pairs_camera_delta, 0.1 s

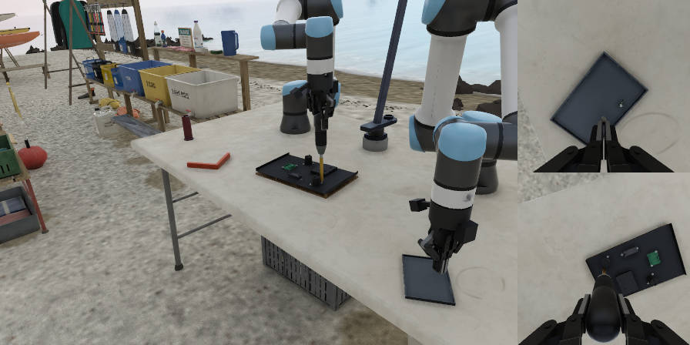R 192 -160 1176, 8 91 41, -39 -35 85, 36. L 388 190 810, 6 91 42, 92 -21 34, 2. Camera 590, -6 -91 -41

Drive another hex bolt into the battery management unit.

R: position x=-1 y=-2 z=-1 rotation rx=+0.1 ry=-0.6 rz=+1.5 grip=-15 | L: position x=+0 y=+0 z=+0 rotation rx=-0.1 ry=+0.0 rz=+0.0 grip=-2
